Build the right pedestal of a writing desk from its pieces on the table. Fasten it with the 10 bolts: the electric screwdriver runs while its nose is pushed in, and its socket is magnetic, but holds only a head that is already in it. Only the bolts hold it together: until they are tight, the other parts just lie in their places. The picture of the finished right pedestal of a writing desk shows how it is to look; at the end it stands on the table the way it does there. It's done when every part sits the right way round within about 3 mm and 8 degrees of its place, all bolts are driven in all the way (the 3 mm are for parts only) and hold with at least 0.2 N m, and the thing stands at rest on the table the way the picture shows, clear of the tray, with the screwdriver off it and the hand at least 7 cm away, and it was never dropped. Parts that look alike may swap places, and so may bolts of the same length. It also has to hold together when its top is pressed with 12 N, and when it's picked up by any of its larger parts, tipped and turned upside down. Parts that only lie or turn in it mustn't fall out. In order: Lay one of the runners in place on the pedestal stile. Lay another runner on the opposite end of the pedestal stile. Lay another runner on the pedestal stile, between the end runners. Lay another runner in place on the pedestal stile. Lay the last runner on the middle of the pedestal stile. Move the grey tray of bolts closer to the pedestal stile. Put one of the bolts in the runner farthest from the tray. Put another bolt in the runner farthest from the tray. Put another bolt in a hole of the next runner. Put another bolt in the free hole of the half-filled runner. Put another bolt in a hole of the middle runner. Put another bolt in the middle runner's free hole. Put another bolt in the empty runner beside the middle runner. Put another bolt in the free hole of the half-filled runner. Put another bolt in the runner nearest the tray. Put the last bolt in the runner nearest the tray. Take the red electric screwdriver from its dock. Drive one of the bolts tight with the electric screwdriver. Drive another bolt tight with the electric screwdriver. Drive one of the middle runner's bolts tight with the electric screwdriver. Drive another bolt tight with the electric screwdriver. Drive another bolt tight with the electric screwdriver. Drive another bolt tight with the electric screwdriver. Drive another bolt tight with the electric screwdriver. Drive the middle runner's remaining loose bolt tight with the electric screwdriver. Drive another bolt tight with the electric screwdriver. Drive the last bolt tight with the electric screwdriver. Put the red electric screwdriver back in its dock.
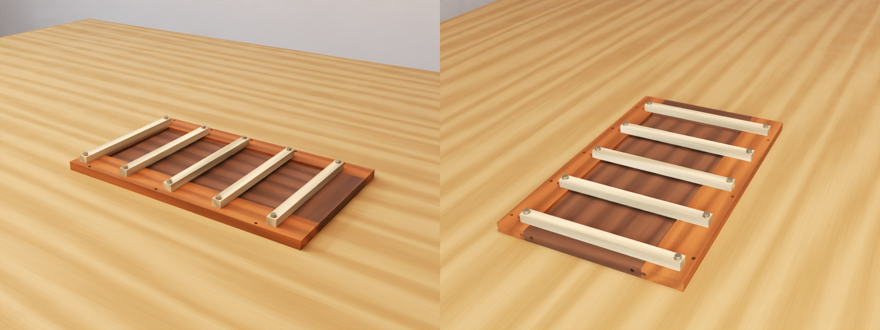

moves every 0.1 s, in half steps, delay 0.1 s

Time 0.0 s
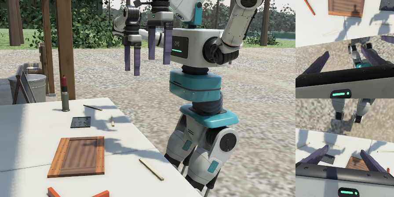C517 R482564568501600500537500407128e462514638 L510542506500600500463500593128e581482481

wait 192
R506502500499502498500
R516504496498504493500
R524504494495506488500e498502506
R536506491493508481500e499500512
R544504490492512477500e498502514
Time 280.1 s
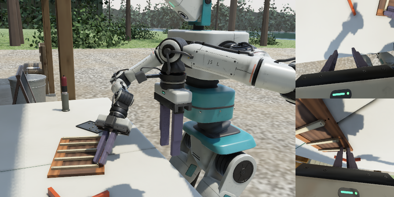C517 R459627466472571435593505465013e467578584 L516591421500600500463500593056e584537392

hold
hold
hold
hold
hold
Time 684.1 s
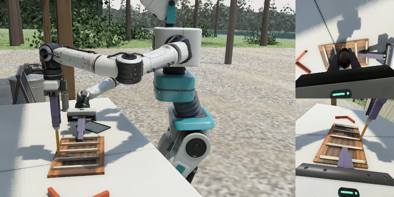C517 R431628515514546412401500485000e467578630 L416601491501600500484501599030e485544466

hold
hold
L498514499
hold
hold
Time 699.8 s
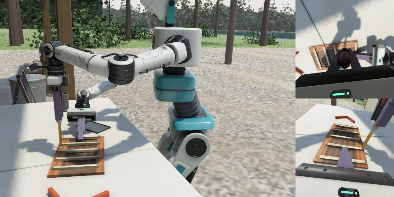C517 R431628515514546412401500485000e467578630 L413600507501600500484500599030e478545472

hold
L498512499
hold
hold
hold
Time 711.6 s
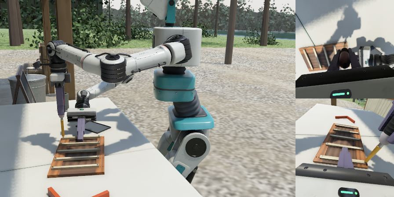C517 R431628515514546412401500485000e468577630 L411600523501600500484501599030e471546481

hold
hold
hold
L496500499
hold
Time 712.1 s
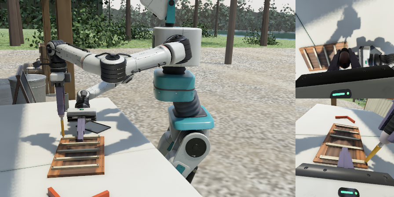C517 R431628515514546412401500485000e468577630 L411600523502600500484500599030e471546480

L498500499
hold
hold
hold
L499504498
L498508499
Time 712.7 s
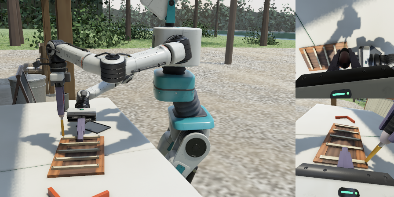C517 R431628515514546412401500485000e468577630 L411600523502600500484500599030e471546481

L498508499
L498510499
L498512499
L498514499
hold
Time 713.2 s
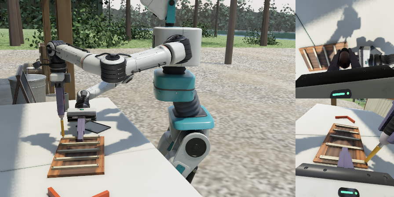C517 R431628515514546412401500485000e468577630 L411601523502600500484500599030e471546481

hold
hold
L498512499
hold
hold
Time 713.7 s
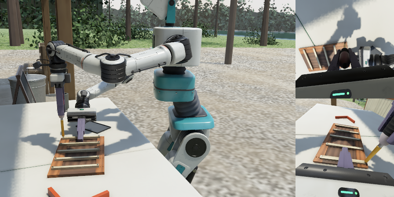C517 R431628515514546412401500485000e468577630 L411601523502600500484501599030e471546481

hold
hold
L498512499
hold
hold
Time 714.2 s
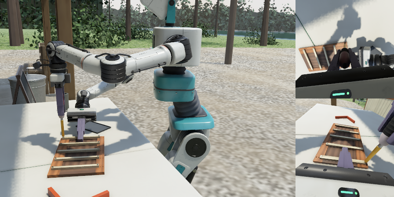C517 R431628515514546412401500485000e468577630 L411601523502600500484501599030e471546481

L498512499
hold
hold
L498512499
hold
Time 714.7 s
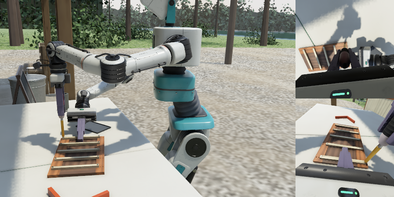C517 R431628515514546412401500485000e468577630 L411601523502600500484501599030e471546481

hold
L498512499
hold
hold
L498512499
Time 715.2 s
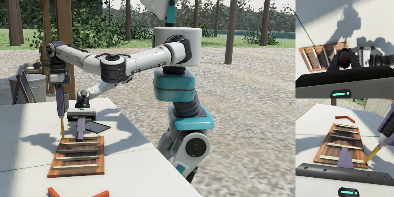C517 R431628515514546412401500485000e468577630 L411601523502600500484501599030e471546481

hold
L498514499
hold
hold
hold
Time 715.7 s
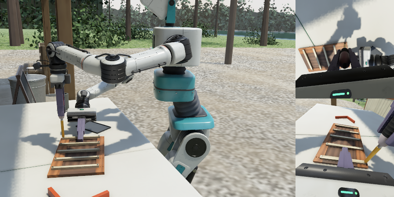C517 R431628515514546412401500485000e468577630 L411602523502600500484501599030e471546481

hold
L498514499
hold
hold
hold
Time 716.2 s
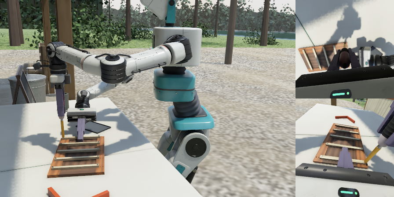C517 R431628515514546412401500485000e468577630 L411602523502600500484501599030e471546481

hold
hold
hold
L498514499
hold
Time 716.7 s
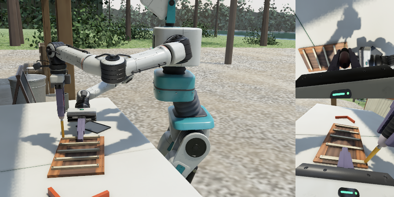C517 R431628515514546412401500485000e468577630 L411602523502600500484501599030e471546481

hold
hold
hold
L498514499
hold
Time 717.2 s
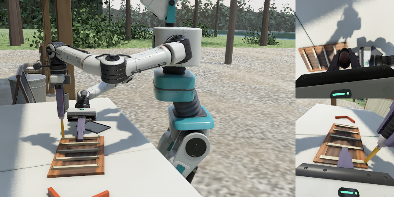C517 R431628515514546412401500485000e468577630 L411602523502600500484501599030e471547481

hold
hold
hold
L498514499
hold
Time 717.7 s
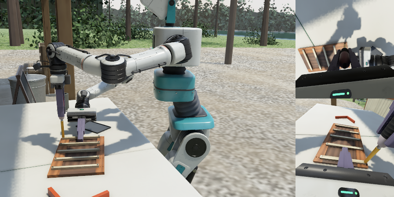C517 R431628515514546412401500485000e468577630 L411602523502600500484501599030e471547481

hold
hold
hold
hold
hold
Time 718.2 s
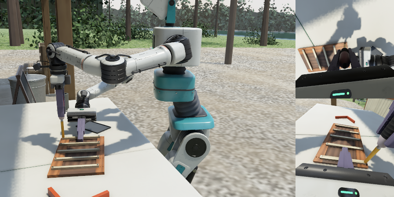C517 R431628515514546412401500485000e468577630 L411602523502600500484501599030e471547481

hold
hold
hold
hold
hold
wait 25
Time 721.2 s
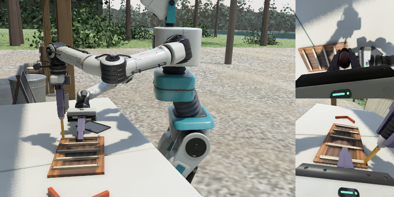C517 R431628515514546412401500485000e468577630 L411602523502600500484501599030e471547481

hold
hold
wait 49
L498512499
L498508499
L498504499
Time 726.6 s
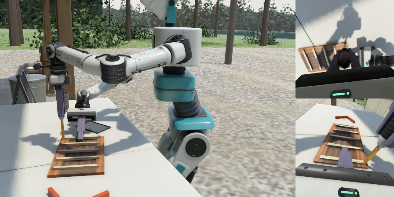C517 R431628515514546412401500485000e468577630 L411602523502600500484501599030e471547481

L498498499
L498492499
L498484499
L498468499e496480499
R499532510 L498460499
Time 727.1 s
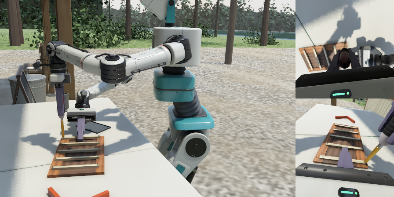C517 R431628515514546412401500485000e468577630 L411601523502600500484500599030e471546481

R501526511 L488450497500494500500
R501518511 L476440495500488500500
R500506508 L461434491501478498500e478450525
R498492506506500502540 L446434487500470500500
R501476513505498504540 L436440484499466502500
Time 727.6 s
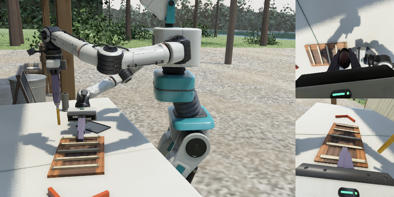C517 R431628516514548413401500485000e467577632 L406585522502600500474500597030e467537484

R504466524507496506540 L438452484499466502500
R506468543507494510540 L452464486498472501500
R511476563510490517540 L467478491498482501500
R515478579513488520524e478466583 L481488495499490502500
R516480590515484521500
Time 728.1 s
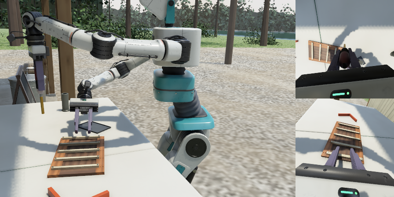C517 R433621525512555417402492480050e462572645 L392573518502600501449501586030e460527497

R516484596517482521500
R516484596517482521500e494458579
R516482596515480521500
R516482596517478521500
R518482597517478519500
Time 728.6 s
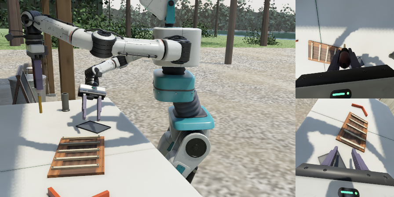C517 R437616551511569428410476464056e459561668 L391573518502600501448500585030e460526498

R516482596517480519500e513456566
R516482598517478519500
R515482600518476518500
R515480600516476517500
R516480598517476515500
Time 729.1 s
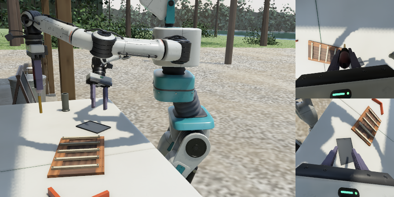C517 R442611578509581442425468443056e464550687 L391573518502600501448500585030e460526498

R516480598518476516500e529460552
R516480598518476516500 Le501494498
R516480598519476514500
R516480598520474512500
R516482598520474512500
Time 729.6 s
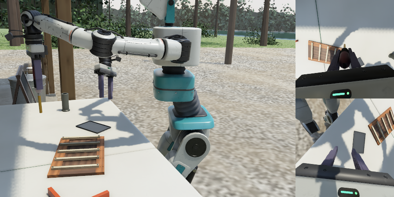C517 R446605605506590457444468423056e474540702 L391573518502600501448500585030e460526498

R516480598518474511500
R518480599518474509500
R515478600521474508500
R515478600521472508500
R515478600519472507500
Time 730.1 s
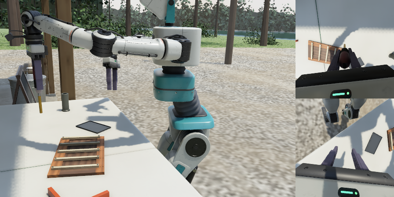C517 R451599632504597475468477408056e487535713 L391573518502600501448500585030e460526498

R516478598519472505500
R515478600519474505500
R514480591519476505500
R513482579518478503500
R510486559512484501500
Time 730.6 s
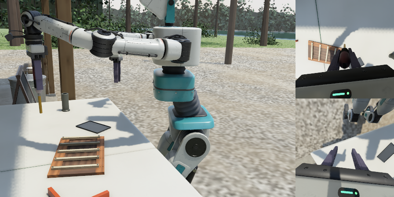C517 R455594659501600492493492401056e503532721 L391573518502600501448500585030e460526498

R506490539508490500500
R502494521506494500500
hold
hold
hold
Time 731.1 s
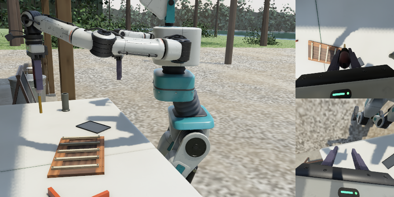C517 R457591668501600499502499400056e508532722 L391573518502600501448500585030e460526498

hold
hold
R503500503 L498498506 B500500494
R510500509500504500500 L493498519500504500500 B500500483
R519502520500508500500 L485498537498508499500 B500500470
R527502529500508500500 L481498551498510501500 B500500458
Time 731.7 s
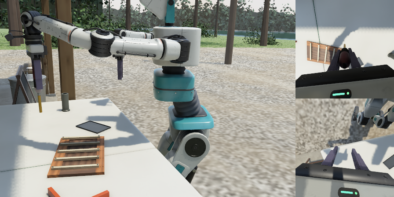C517 R459591671501600499499499400056e512532724 L389573523502600501451500587030e457526501

R531500530498510499500 L482498555499510502500 B500500449
R531500523498510499500 L485496552499508502500 B500500441
R528500518500508500500 L489496547499508502500 B500500434
R525500515500506500500 L492498541500508500500 B500500428
R522500510500506500500 L497498532500506500500 B500500426
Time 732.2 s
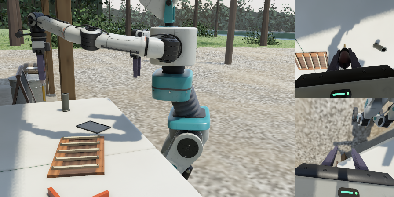C517 R487591691500600499470499405056e553532726 L377573570502600500478500598030e441523537

R517500507 L500498523 B500500425
Re505508497 L499498512 B500500426
L498498501 B500500429
R494500498 L498498491 B500500435
R487498496501498498500 L495496480502498501500 B500500442
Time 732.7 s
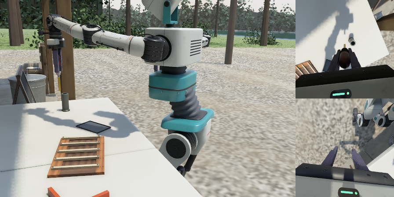C517 R522591704500600498442498418056e596533716 L380573623502600499509501600030e436521577

R478500496501494498500 L492500469502494501500 B500500451
R471500498500492500500 L488500461500492500500e471506448 B500500461
R468500497500492500500 L486498454500492500500 B500500472
R464500496500492500500 L485498450501492498500 B500500484
R459500497500490500500 L483500443501490498500
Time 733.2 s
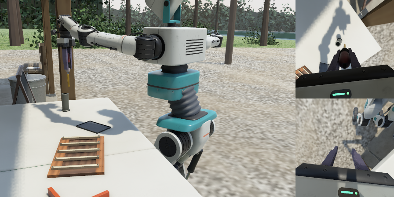C517 R536591705500600498433499426056e611532709 L385573642501600499521501598030e427524583

R459500497500490500500 L484498448501490498500
R472500496500494500500 L488498461500494500500
R486500498 L495500480500496500500
R496500499502498501500 L500498494
hold
